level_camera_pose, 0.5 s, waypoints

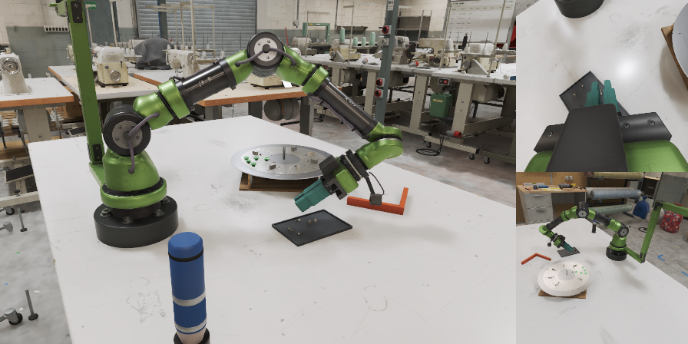R 101 355 752, -78 63 0, 2 1 100, 10. Camera 401, 0 35 94, 100 -1 0
R525589438422563500502501600010

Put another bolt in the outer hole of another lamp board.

R524589436421562499500500600010
